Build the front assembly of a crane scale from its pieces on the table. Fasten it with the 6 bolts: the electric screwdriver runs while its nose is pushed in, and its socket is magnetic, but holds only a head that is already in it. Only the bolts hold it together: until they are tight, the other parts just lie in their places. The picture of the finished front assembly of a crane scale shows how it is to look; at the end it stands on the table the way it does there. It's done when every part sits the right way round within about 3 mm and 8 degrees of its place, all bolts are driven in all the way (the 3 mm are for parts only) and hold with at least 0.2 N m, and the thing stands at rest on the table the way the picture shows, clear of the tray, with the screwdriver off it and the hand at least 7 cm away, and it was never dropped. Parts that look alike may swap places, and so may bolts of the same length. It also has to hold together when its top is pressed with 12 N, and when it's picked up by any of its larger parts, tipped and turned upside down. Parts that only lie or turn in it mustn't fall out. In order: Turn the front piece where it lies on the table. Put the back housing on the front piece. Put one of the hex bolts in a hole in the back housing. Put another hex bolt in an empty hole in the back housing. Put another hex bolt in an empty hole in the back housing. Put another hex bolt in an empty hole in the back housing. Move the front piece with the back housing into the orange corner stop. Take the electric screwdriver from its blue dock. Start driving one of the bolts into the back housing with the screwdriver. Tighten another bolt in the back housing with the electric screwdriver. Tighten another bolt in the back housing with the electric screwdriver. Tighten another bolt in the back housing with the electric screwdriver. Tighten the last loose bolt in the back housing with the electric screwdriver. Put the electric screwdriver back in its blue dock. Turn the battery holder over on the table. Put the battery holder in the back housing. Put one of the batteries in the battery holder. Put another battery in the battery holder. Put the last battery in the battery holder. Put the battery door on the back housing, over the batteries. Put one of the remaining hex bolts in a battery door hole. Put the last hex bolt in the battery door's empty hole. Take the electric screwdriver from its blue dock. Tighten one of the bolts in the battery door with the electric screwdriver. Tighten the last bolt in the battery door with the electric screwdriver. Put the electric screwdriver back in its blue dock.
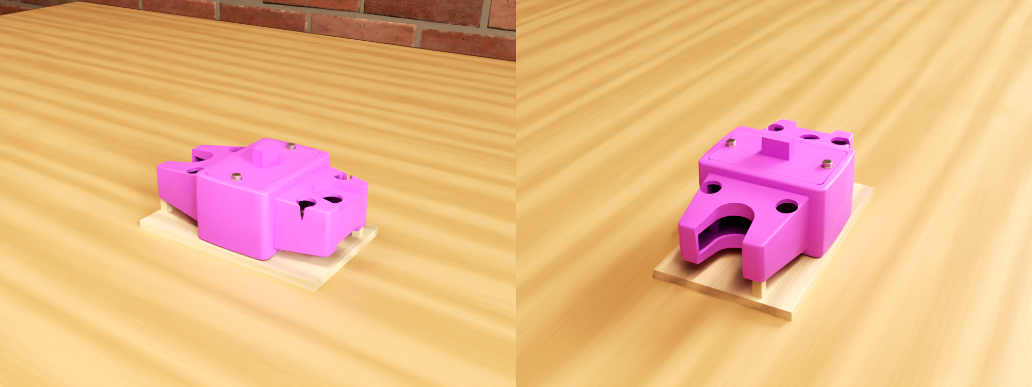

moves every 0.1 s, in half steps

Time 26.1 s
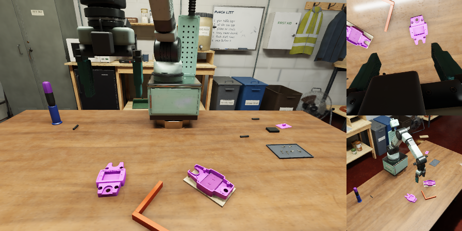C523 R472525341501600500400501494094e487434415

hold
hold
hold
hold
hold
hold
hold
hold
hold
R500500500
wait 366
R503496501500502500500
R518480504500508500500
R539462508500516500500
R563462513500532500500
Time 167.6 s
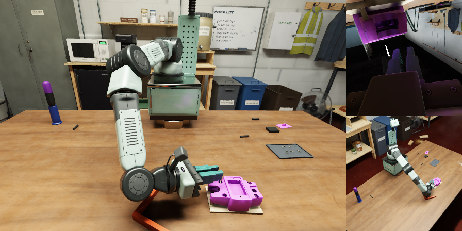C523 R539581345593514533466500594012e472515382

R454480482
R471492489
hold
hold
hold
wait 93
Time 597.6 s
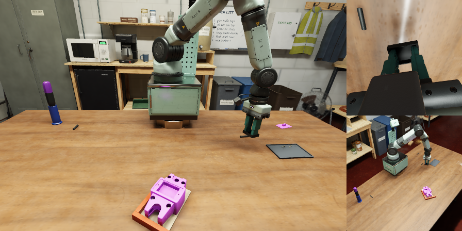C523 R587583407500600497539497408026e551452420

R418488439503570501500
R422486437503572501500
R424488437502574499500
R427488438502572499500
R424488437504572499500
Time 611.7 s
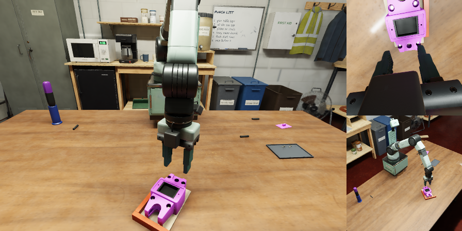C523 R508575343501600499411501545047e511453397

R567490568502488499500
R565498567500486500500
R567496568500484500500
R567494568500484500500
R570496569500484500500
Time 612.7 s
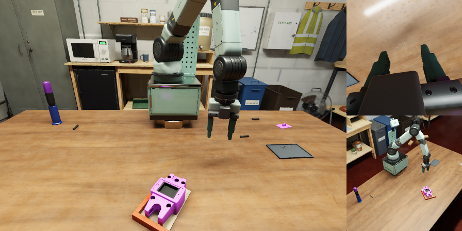C523 R548573382501600500401501517058e533441416

R572508571500482500500
R572510571500482500500
R570512569500484500500
R572516569502484499500
R570520569502484499500
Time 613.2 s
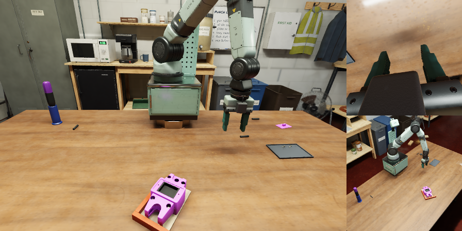C523 R567576400500600500400500501058e546442426

R570522569500484500500
R572522569500484500500
R573526566500486500500
R566532560500488500500
R556540553500490500500
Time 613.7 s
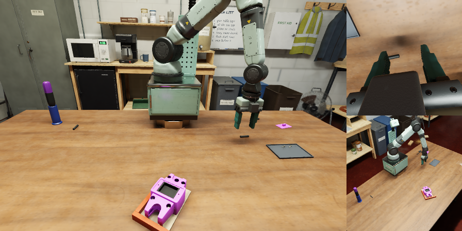C523 R583582416500600500401500489058e560449437

R539544542500492500500
R524538528
R511522513
R503506503
hold
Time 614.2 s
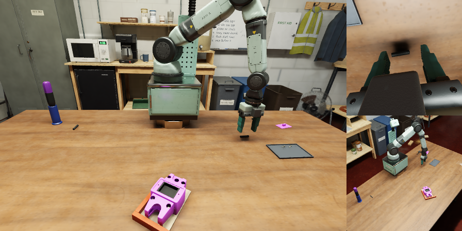C523 R591590424500600500401500484058e567455440

hold
hold
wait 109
R501502504
R503514516500498500500
R508526529500496500500
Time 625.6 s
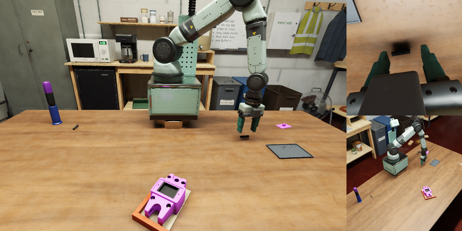C523 R591592426500600500401500484058e568456441

R510532535
R510532530499498498500
R504530520
R503526508
R503520501
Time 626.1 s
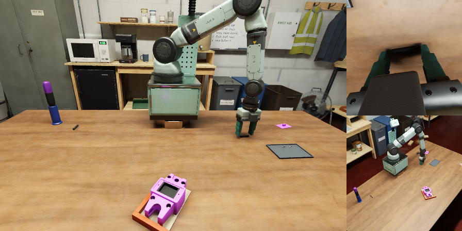C523 R593600432500600500402500482058e573462443

R502512499
hold
R500502500
R500500500500500500477
hold
hold
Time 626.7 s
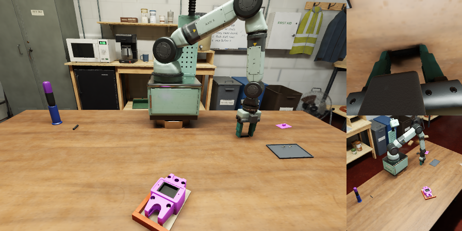C523 R593601432500600500402500482047e574463443

hold
hold
hold
R500500500502500499492
hold
hold
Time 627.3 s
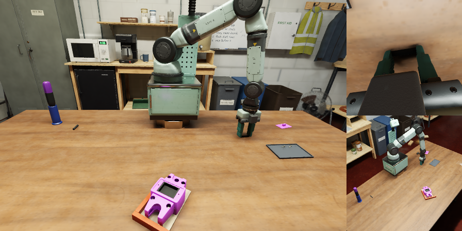C523 R593601432501600500402501482043e573463442

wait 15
R497494497
R484472484
R470454468500502500500
R454454450501506502500
R439460438501510502500
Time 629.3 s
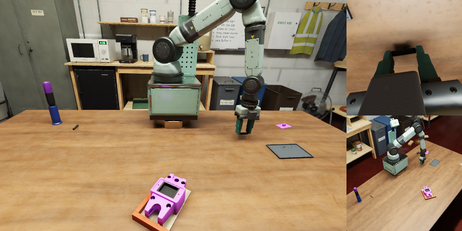C523 R587593426501600500401501484043e567456438

R433464432501512502500
R430468431501514502500
R432472430501514502500
R434476429499514503500
R434482429499516503500
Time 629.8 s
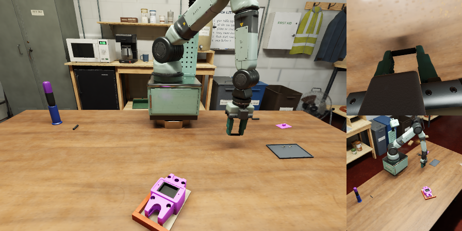C523 R569585407499600501400499496043e553449425

R432484428501516502500
R432484428500516500500
R433484425500516500500
R430488424501518502500
R430490424501518502500
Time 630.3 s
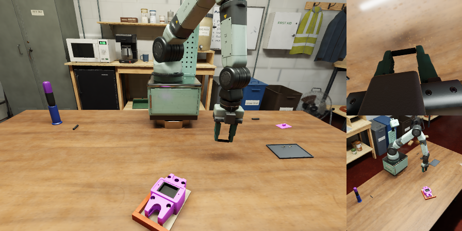C523 R551581387499600501401499512043e538447414

R430490424499518503500
R428490425499518503500
R431492426501518502500
R430494422500518500500
R429496427498516501500
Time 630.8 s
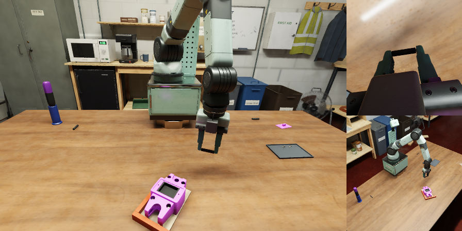C523 R535579369498600502404497527043e526449405

R425496426499516503500
R427500425501516502500
R428506425501514502500
R431510426498514501500
R434512429498512501500
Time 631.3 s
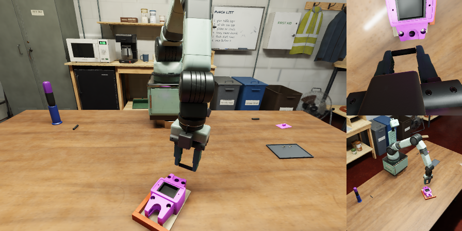C523 R514579347497600502409496541043e515456396

R442518439500510500500
R449524449500508500500
R463530466498506501500
R479528482
R491516492
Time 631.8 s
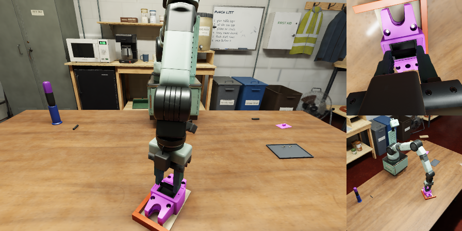C523 R502586336497600502412496547043e509466389

R497506499
hold
hold
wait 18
R500502500
R501506497
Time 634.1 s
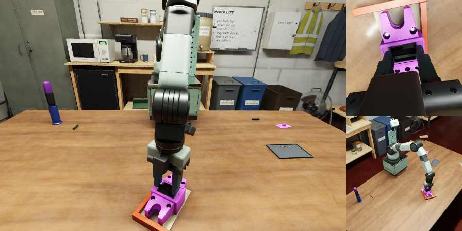C523 R502587336497600502412496547043e508466388

hold
R500504500
R501504502
hold
R504502499
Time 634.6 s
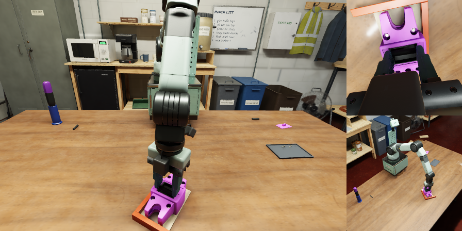C523 R502588336497600502412496547043e509467388

hold
R502500499498500494500
R500500500495500491500
R500502500
R500504500499500498500
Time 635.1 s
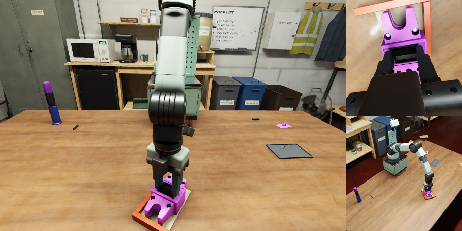C523 R502588336500600500412501547043e506467388

R499506498
R499508498
hold
hold
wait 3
R500508500
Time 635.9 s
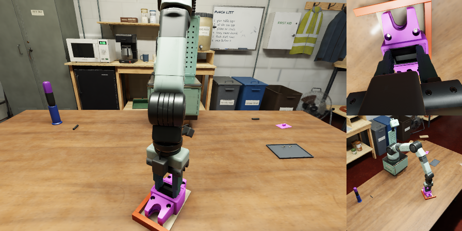C523 R502588335501600500412501547043e505467388

R500510500
R500512500
R500516500
R501516502
R501514502
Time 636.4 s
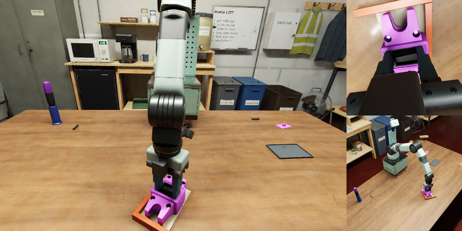C523 R502590335501600499412501547043e505468387

hold
hold
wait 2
R501512502502500499514
R501512502502500499505
hold
